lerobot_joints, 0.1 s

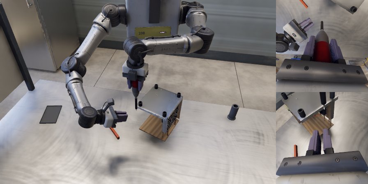R joints 53 37 -60 66 133 -83 82, 556 -184 208, -29 90 -33, 95 32 4, 10. L joints 92 -5 -82 65 88 -98 49, 549 -124 388, 1 0 -100, 36 93 1, 34. Torso joints 402. Base. Camera 1281 -154 960, -77 4 -64, 6 100 -1
{"right_j1.pos": 52.6, "right_j2.pos": 37.1, "right_j3.pos": -60.2, "right_j4.pos": 66.0, "right_j5.pos": 132.9, "right_j6.pos": -83.0, "right_j7.pos": 82.2, "right_grip.pos": 10, "left_j1.pos": 92.1, "left_j2.pos": -5.5, "left_j3.pos": -82.1, "left_j4.pos": 64.6, "left_j5.pos": 87.9, "left_j6.pos": -97.8, "left_j7.pos": 49.1, "left_grip.pos": 36, "t1.pos": 402.2, "forward.pos": 0.0, "left.pos": 0.0, "turn_left.pos": 0.0}

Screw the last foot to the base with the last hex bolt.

{"right_j1.pos": 54.9, "right_j2.pos": 38.2, "right_j3.pos": -61.6, "right_j4.pos": 67.4, "right_j5.pos": 128.5, "right_j6.pos": -86.1, "right_j7.pos": 78.6, "right_grip.pos": 10, "left_j1.pos": 91.1, "left_j2.pos": 1.0, "left_j3.pos": -81.4, "left_j4.pos": 72.7, "left_j5.pos": 88.0, "left_j6.pos": -98.7, "left_j7.pos": 50.6, "left_grip.pos": 0, "t1.pos": 402.3, "forward.pos": 0.0, "left.pos": 0.0, "turn_left.pos": 0.0}
